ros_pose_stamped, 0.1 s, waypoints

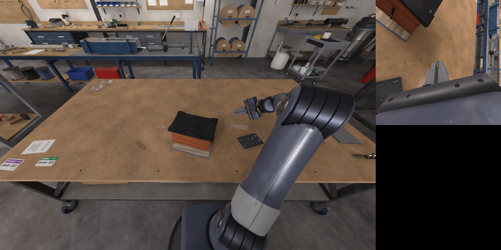R 597 -137 225, 51 56 -66, 56 37 74, 6. Base. Head 0 45. Camera 22 153 698, 70 0 -71, 0 -100 0
pose: {position: {x: 0.5972, y: -0.1374, z: 0.2250}, orientation: {x: 0.398, y: 0.819, z: 0.398, w: 0.115}}
gripper: {position: 0.0060}
base: {forward: 0.0000, left: 0.0000, turn_left: 0.000}
head: {pan: -0.001, tilt: 0.792}

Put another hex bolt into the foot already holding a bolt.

pose: {position: {x: 0.5957, y: -0.1289, z: 0.2326}, orientation: {x: 0.337, y: 0.847, z: 0.389, w: 0.129}}
gripper: {position: 0.0000}
base: {forward: 0.0000, left: -0.0009, turn_left: 0.000}
head: {pan: 0.002, tilt: 0.787}
